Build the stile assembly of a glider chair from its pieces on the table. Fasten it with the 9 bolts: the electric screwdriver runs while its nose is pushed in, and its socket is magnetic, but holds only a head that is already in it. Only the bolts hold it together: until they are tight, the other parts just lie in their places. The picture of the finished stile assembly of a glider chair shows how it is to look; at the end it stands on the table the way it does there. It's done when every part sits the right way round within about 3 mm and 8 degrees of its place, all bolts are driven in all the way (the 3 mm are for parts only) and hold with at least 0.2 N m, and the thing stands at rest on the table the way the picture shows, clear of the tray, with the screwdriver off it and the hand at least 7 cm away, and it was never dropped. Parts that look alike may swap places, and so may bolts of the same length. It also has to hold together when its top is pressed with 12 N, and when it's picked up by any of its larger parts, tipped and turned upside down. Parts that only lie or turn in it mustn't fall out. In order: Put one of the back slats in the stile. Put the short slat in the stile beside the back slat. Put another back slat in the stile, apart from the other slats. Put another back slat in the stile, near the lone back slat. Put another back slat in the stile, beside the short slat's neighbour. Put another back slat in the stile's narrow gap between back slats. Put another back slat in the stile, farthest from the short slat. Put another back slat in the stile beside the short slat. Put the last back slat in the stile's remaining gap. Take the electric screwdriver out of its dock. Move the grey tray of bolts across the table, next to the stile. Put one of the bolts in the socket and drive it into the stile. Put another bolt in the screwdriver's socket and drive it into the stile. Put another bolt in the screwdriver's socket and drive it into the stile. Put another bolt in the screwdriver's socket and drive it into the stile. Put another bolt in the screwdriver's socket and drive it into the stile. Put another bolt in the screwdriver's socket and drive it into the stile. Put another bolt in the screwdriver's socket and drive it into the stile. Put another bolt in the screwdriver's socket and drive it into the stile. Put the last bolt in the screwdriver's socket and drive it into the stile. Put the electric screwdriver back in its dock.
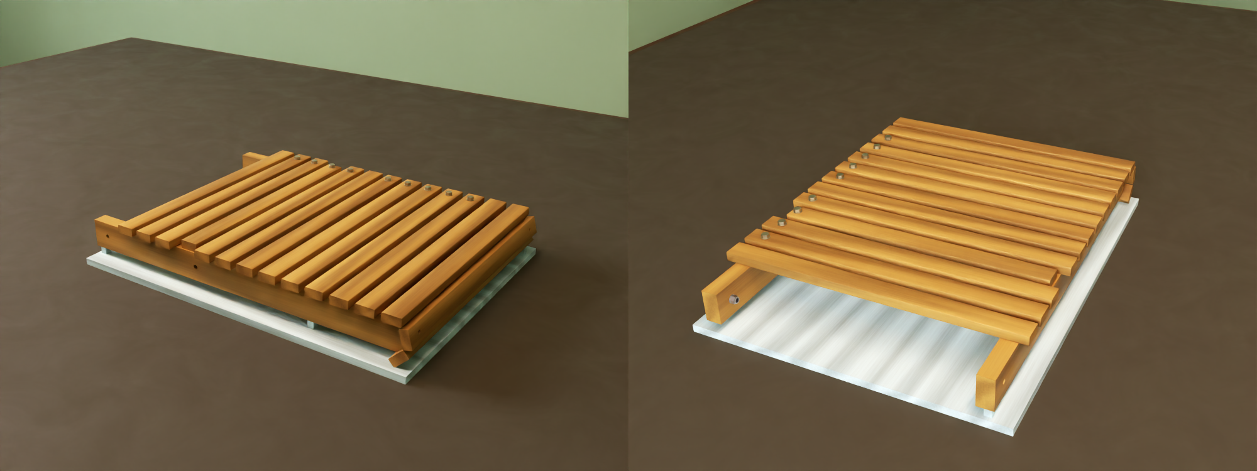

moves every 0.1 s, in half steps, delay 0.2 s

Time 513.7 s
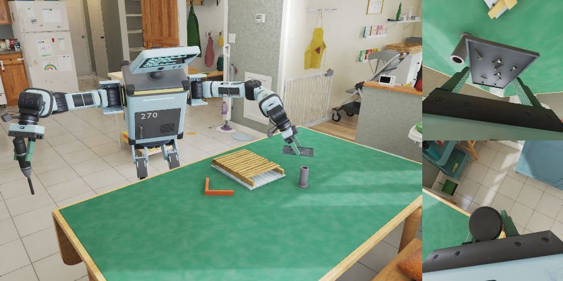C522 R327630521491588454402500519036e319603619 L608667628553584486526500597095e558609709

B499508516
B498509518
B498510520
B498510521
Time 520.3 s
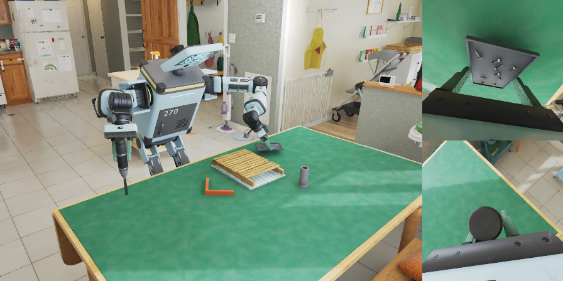C522 R418630519506588454401500487036e378604609 L585695703554584504493500600095e575618768

L496508500
L498500500
hold
hold
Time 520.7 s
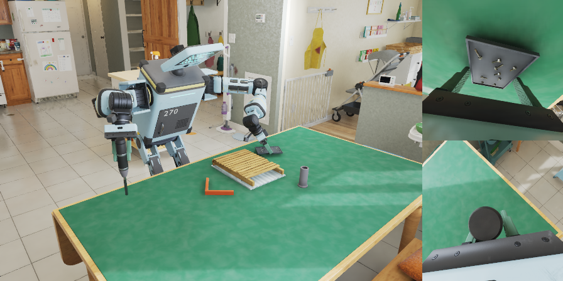C522 R418630519506588454401500487036e378604609 L585699703554584504493500600095e575619767

L498494502
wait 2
L498498500
L498500500
hold
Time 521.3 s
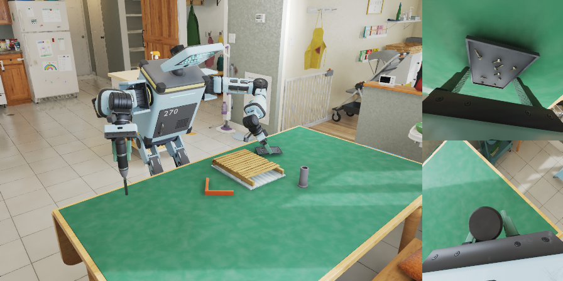C522 R418630519506588454401500487036e378604609 L585699703554584504493500600095e575620767

L500498500
L500498500
L498498500
L498498500
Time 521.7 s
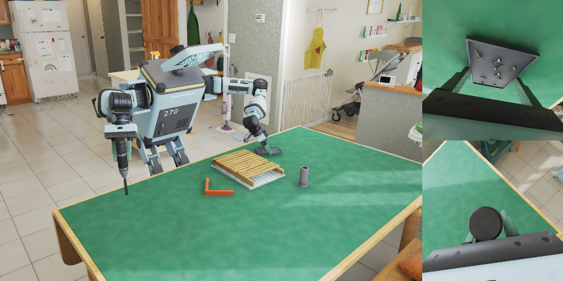C522 R418630519506588454401500487036e378604609 L585700703554584504493500600095e575620767

L498498502
L498494500
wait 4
L500494502
hold
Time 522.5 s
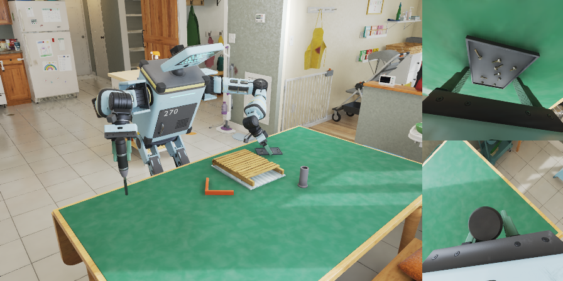C522 R418630519506588454401500487036e378604609 L585700703554584504493500600095e575620767

hold
L500500500500500500514
hold
hold
